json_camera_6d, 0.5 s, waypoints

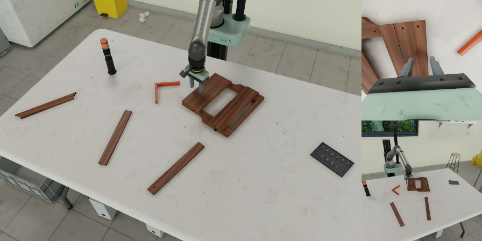R 79 -162 1464, 3 63 78, -74 -51 44, 44. Base. Camera 1849, -3 -63 -77
{"arm": {"position": [0.079, -0.162, 1.464], "rotation": [-0.672, 0.589, -0.450, -0.740, -0.506, 0.443], "gripper": 0.044}, "base": [0.000, 0.000, 0.000]}

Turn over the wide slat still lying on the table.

{"arm": {"position": [0.009, -0.149, 1.451], "rotation": [-0.941, 0.338, 0.016, -0.255, -0.740, 0.623], "gripper": 0.056}, "base": [0.000, 0.000, 0.000]}
